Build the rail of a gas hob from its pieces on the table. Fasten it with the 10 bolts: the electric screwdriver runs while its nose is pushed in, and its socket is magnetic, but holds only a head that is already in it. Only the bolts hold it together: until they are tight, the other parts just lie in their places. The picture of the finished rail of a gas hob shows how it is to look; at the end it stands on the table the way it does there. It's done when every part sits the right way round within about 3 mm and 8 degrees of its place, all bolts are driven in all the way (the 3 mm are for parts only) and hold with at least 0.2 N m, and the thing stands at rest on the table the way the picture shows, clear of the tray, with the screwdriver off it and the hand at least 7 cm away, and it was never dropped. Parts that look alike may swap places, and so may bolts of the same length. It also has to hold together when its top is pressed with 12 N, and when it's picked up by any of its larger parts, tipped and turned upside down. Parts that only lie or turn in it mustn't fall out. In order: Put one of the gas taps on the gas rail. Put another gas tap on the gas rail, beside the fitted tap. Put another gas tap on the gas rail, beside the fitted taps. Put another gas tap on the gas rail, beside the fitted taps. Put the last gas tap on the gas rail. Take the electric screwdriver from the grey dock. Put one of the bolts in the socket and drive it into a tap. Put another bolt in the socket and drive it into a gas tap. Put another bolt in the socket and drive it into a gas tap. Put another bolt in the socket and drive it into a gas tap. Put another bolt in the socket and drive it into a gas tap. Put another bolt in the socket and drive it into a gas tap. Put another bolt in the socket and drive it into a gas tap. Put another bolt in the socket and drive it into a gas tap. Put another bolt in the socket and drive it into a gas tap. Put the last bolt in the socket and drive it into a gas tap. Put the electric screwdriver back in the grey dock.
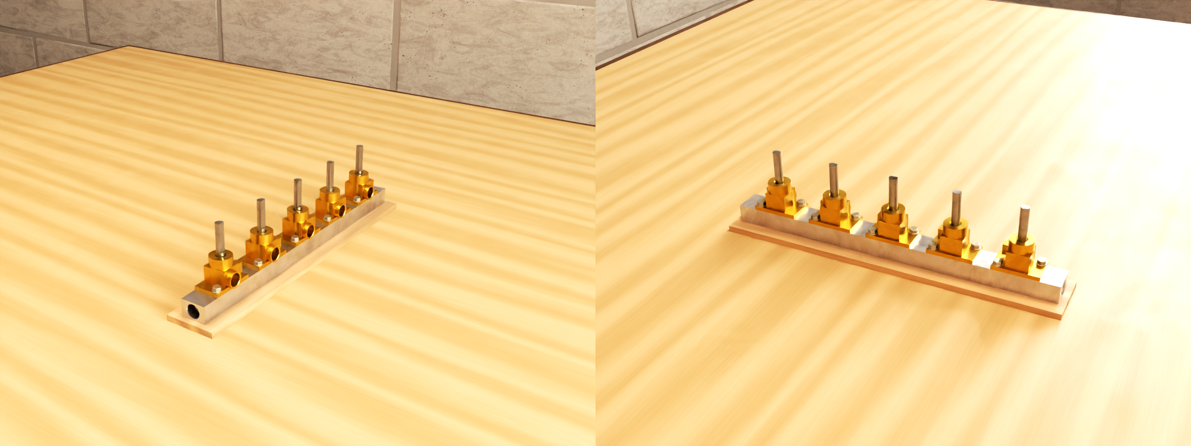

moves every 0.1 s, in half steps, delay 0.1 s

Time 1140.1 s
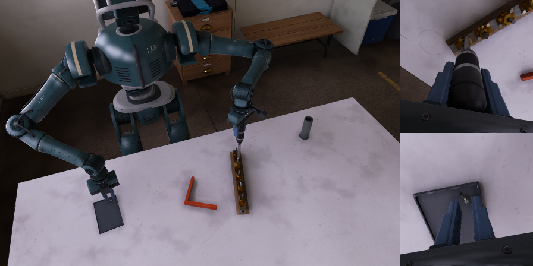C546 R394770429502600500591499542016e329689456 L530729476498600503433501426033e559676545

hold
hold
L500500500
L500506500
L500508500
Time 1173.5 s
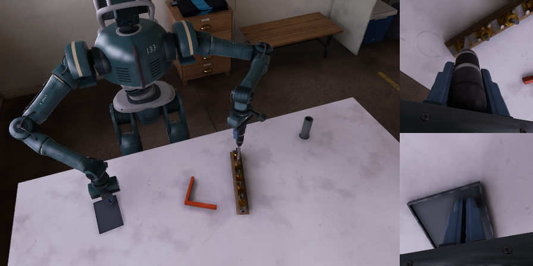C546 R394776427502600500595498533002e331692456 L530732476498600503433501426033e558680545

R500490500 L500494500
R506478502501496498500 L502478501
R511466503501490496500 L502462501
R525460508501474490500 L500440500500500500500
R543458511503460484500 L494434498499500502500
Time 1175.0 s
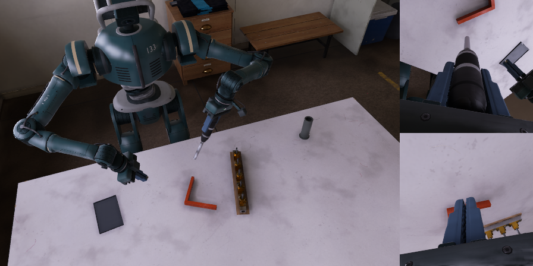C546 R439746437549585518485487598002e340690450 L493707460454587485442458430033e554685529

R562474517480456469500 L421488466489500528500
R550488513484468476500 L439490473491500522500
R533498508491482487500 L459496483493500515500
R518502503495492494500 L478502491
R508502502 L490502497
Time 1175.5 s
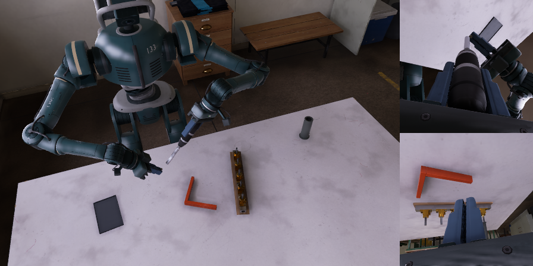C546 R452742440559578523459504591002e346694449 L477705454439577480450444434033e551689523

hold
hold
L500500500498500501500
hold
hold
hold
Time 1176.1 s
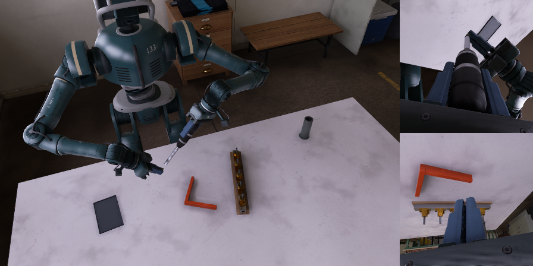C546 R452742440559578523459504591002e346694449 L477706454439577479451443434033e551690523

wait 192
R501498502
R503494503
R507492504
R509490505502500499500
R510488507
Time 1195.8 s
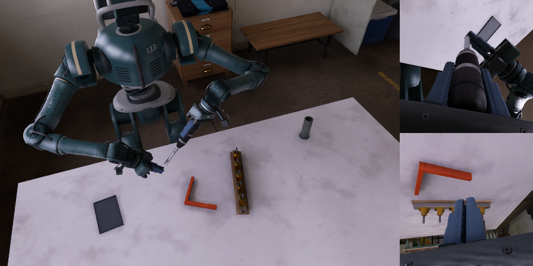C546 R453741441559577523459504591002e347694448 L477706454439577479451443434033e551690523

R508488507
R507488506
R507490504
R507492504
R505494504
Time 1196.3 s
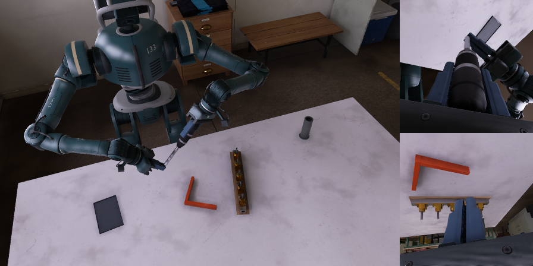C546 R455738442559578523459504591002e348693448 L477705454439577480450443434033e551690523

R507490504 L500498500
R509488505
R509488505e504492495
R508490502
R506492502
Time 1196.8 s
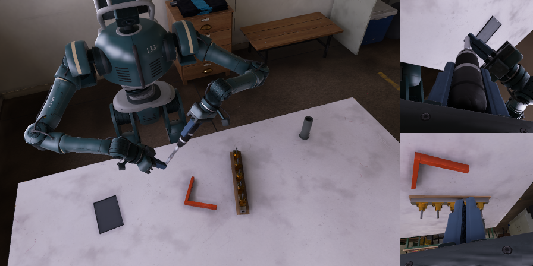C546 R456737443558578523459503591002e349691447 L478705454440577479450443434033e551689523

R505492504501500496500
hold
hold
hold
hold
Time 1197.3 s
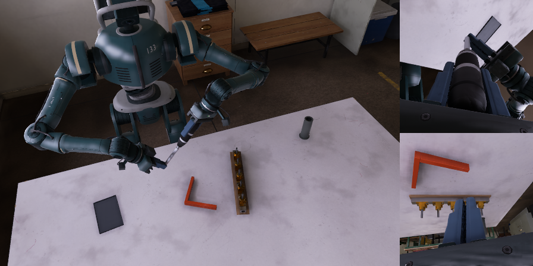C546 R456737443559578523460503591002e349691447 L478705454439577480451443434033e551689524

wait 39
R504494501499500498514 L498502501
R506496502499500498509
L498502501
hold
R502496501
R500494500 L497500503
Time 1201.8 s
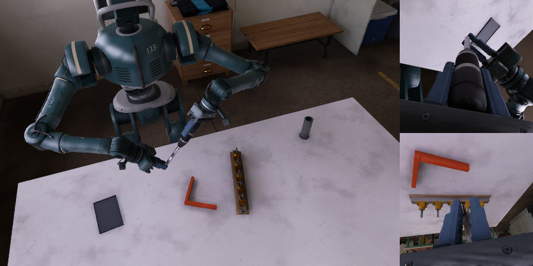C546 R456737443559578523460504591011e349692447 L478705454440577478451443434033e551689524

R496488499 L503496505
R480484496500498500500 L515494513503500497500
R462484495497496503500 L529492521505500491500
R442488497493494508500 L547492531507500483500
R423492500489492516500 L567498541511500476500
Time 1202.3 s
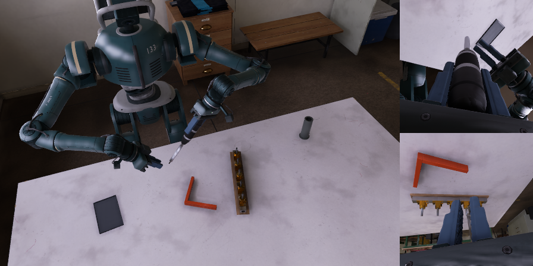C546 R448733442556580522457505590011e343688448 L484704458445581482447449432033e554686527

R412498501486490519500 L578506546512500472500
R410506502485488521500 L579514551512500468500
R407510503485488521500 L582514552512500466500
R405508503485488521500 L587508551514500467500
R404506500487486523500 L589506552515500465500
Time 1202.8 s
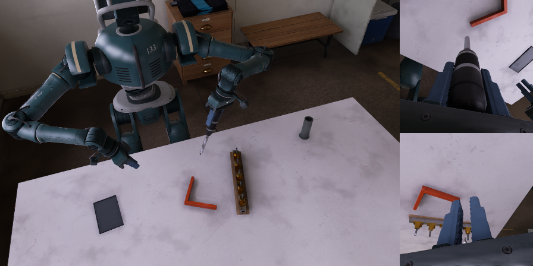C546 R423734443539591515447509584011e328681454 L507706472471595492436475427033e558678538

R401506495487486523500 L586510553515498465500
R401506495487486523500 L574516552511498470500
R402504498487486523500 L555522546509500476500
R404504500489486524500e460472536 L536532532508500481500
R406506501491486524500 L518544516505500489500
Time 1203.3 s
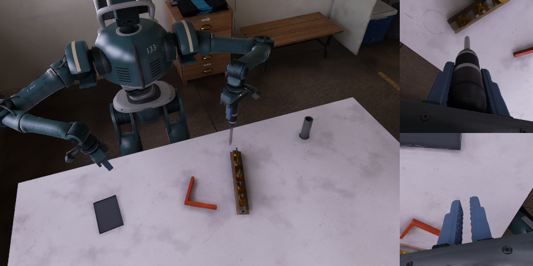C546 R396736442516598506435506575011e315675464 L524712484497600502433499425033e559674549

R413504503491486522500 L507546506
R420500501492488519500 L502542501
R437500500493492515500 L500532500
R460500501497494510500 L500520500
R481500501498496506500 L500510500
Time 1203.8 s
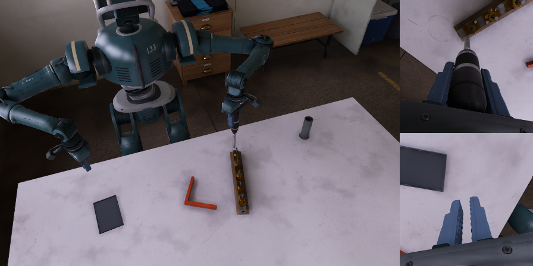C546 R378736442501600501427500568011e308671473 L525723485498600503433501426033e559675551

R492500500
hold
hold
hold
hold
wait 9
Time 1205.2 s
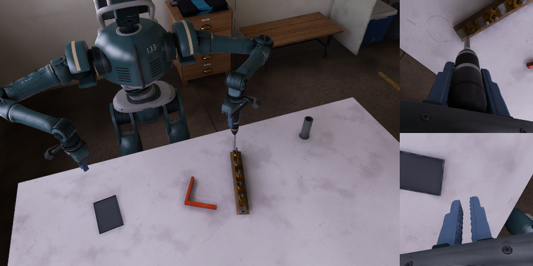C546 R377736442500600500427499568011e307671474 L525723485498600503433501426033e559675551

hold
hold
hold
hold
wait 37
L501502496
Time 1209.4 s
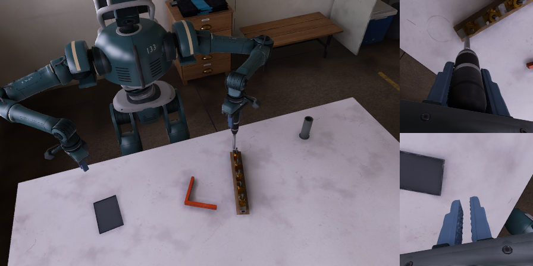C546 R377736442500600500427499568011e307671474 L525723485498600503433501426033e559675551

L504506495
L503508497
L500508500
L498508499
L498508499
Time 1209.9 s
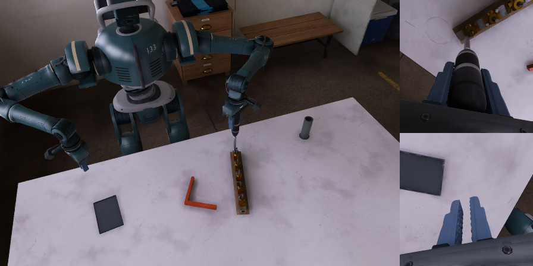C546 R377736442500600500427499568011e307671474 L526726484498600503433501426033e559676551

L500508500
L500508500
L500508500
L500510500
L500510500
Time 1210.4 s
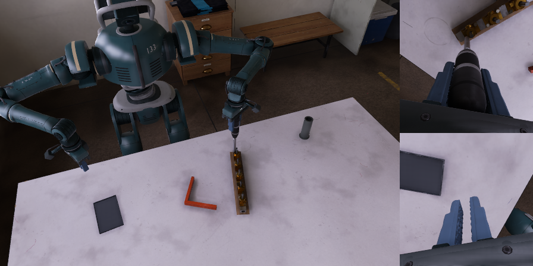C546 R377736442500600500426499568011e307671474 L526729484499600503433501426033e559677551

L500508500
L500508500
L500508500
L500510500
hold
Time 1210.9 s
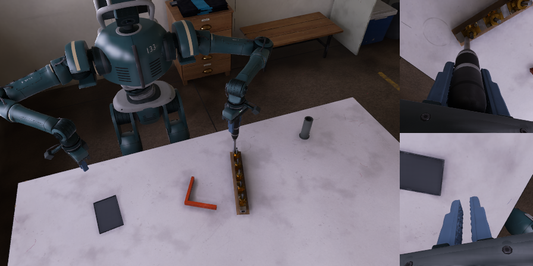C546 R376736442500600500427500568011e307671474 L526731484499600503433501426033e559677551

hold
L500506500
hold
hold
L500506500
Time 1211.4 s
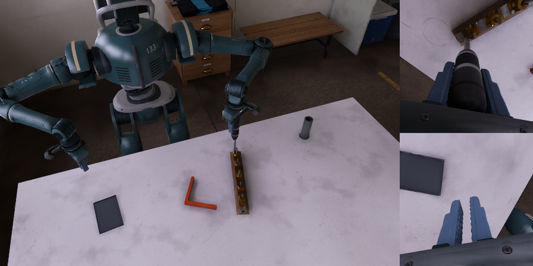C546 R376736442500600500427500568011e307671474 L526731484498600503433501426033e559677551

hold
Le498518501
L500508500
hold
hold
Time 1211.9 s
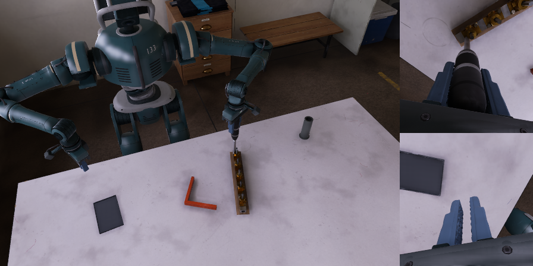C546 R376736442500600500426500568011e307671474 L526731484499600503433501426033e558679551

hold
L500508500
hold
hold
hold
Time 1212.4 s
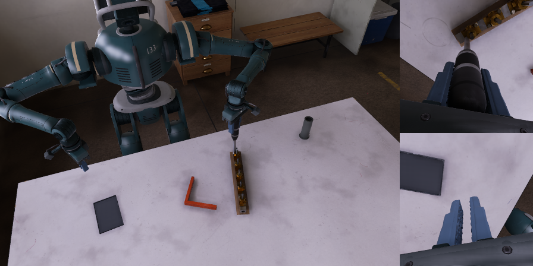C546 R376736442500600500427500568011e307671474 L526731484499600503433501426033e558679551

L500508500
L500508500
hold
hold
L500508500
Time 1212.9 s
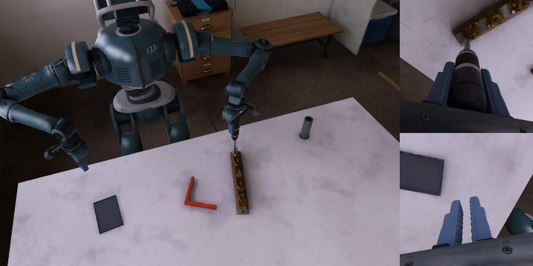C546 R376736442500600500427500568011e307671474 L526732484498600503433501426033e558679551

hold
hold
L500508500
hold
hold
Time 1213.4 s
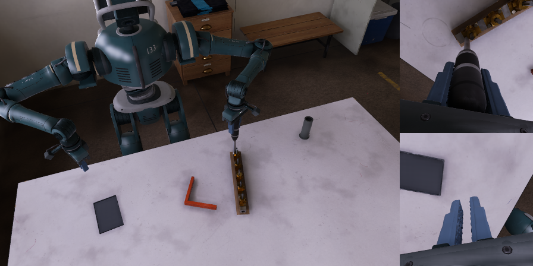C546 R376736442500600500426500568011e307671474 L526732484499600503433501426033e558680551

L500508500
hold
L500508500
hold
hold
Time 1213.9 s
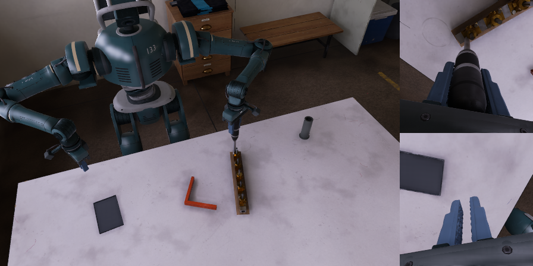C546 R376736442500600500427500568011e307671474 L526732484498600503433501426033e558680551

L500510500
hold
hold
hold
hold
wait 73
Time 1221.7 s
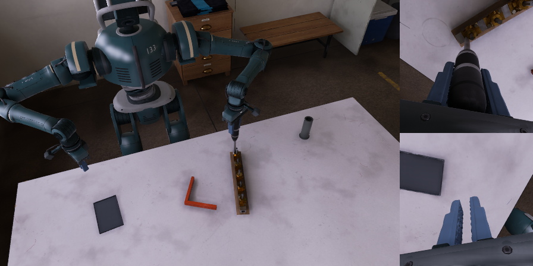C546 R376736442500600500427500568011e307671474 L526732484499600503433501426033e558680551

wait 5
L500506500
L500498500
L500488500
L500470500
L502446501
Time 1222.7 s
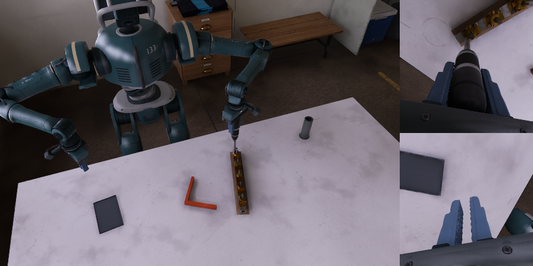C546 R377736442500600500427499568011e307671474 L526731484498600503433501426033e558679551

L503430505
L510430507500496500500
L526438510500490500500
L544448513501484498500
L564458517501476498500
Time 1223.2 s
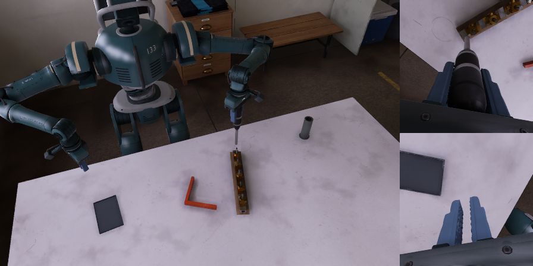C546 R377736442500600500427499568011e307671474 L530714486498600503437501422033e559673553

L578464519500472500500
L585470523500470500500
L588474527500470500500
L589476529500468500500
L591478532501468498500
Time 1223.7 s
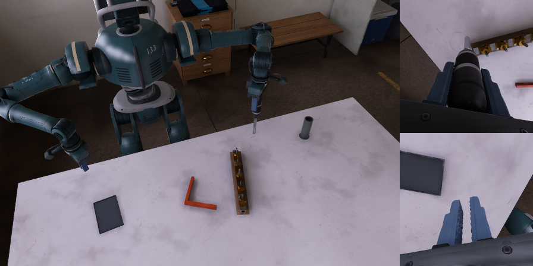C546 R377736442500600500427500568011e307671474 L552705492497600503460501408033e558664566

L591484530501470498500
L591488530501470498500
L589490531500468500500
L587490530498468499500
L586488526499468498500
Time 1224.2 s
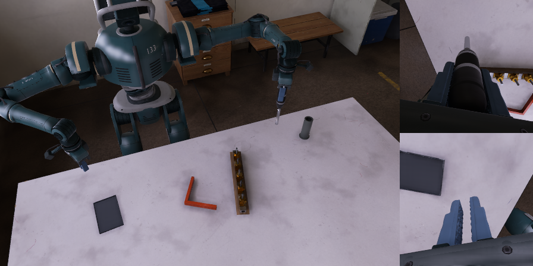C546 R377736442500600500427499568011e307671474 L577701501496600502490501401033e557660571

L589488525501470498500
L591492530502470501500
L591500532500470500500
L586510528501472498500
L573520522501476498500
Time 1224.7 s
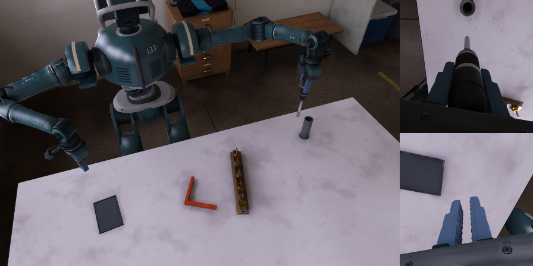C546 R377736442500600500426500568011e307671474 L602700509496600500519501402033e558665564

L552532516501482498500
L532542512501488498500
L515554507
L504562501
L500566500
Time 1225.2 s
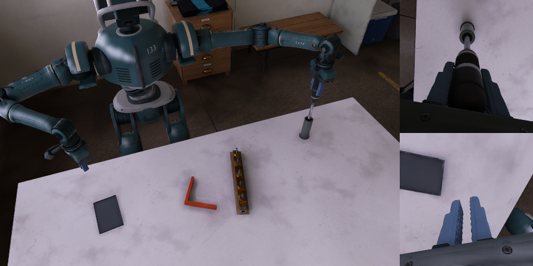C546 R377736442500600500427500568011e307671474 L612712512496600500531502405033e559667562

L499566502
L498562499
L498552499
L499534498
L501518498
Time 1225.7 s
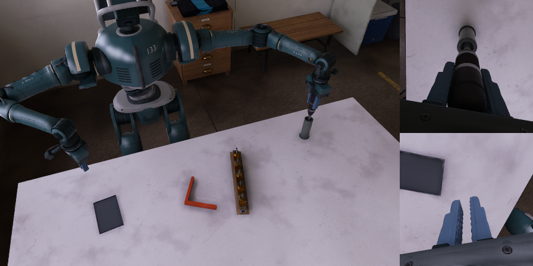C546 R377736442500600500427499568011e307671474 L612729512496600501530502405033e558669563

hold
hold
hold
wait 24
L498500499
L498502499
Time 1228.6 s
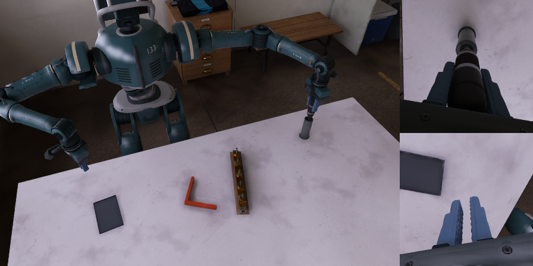C546 R377736442500600500427499568011e307671474 L612731512496600500530501405033e558669563

L500506500
L500510500
L499514502
L500516500
L500514500
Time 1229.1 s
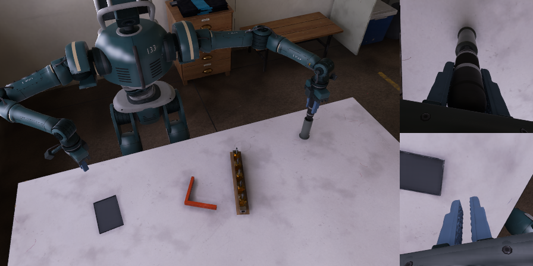C546 R377736442500600500426499568011e307671474 L612733512496600500530502405033e558670562

L498512499
L498506499
L500502500
hold
hold
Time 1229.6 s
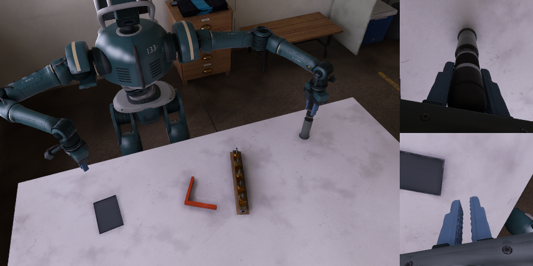C546 R377736442500600500426499568011e307671474 L612737512497600501530502405033e558671562

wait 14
L499500498500500500525
hold
L500500500
hold
hold
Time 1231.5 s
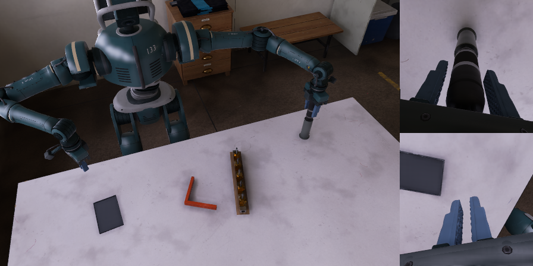C546 R376736442500600500427500568011e307671474 L612736512497600501530502405057e558671562

hold
L500498500
L500490500
L500476500
L498456501
L497438503
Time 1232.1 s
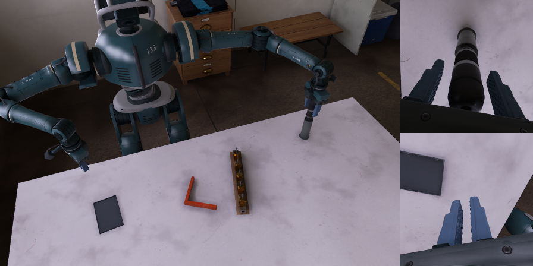C546 R377736442500600500427499568011e307671474 L612733512496600501530502405058e558669563

L499424502
L501418502
L499426502
L499438502
L500458500
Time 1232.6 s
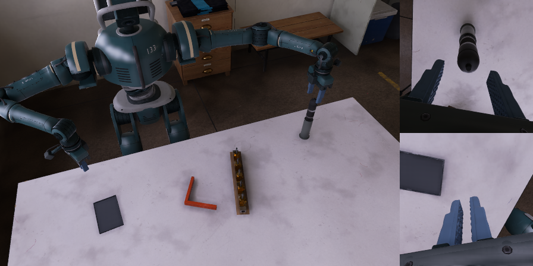C546 R376736442500600500427499568011e307671474 L612713513497600501530502405058e559667563

L502476499
L502490499
hold
hold
hold
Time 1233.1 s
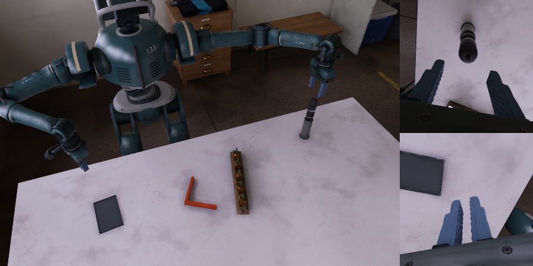C546 R377736442500600500426500568011e307671474 L612708513496600501530502405058e559668561

hold
hold
hold
hold
hold
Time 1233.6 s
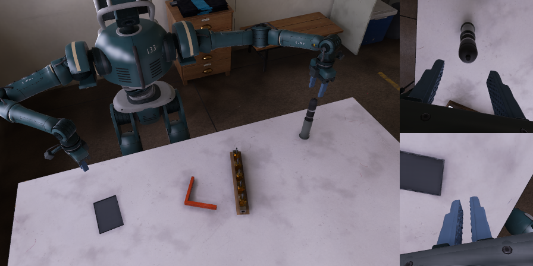C546 R377736442500600500427500568011e307671474 L612708513496600501530502405058e559668561

hold
hold
hold
hold
hold
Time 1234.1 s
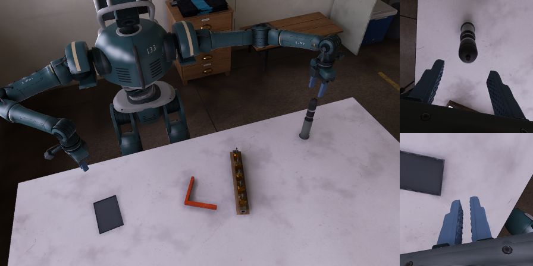C546 R377736442500600500427500568011e307671474 L612708513496600501530502405058e559668561

done
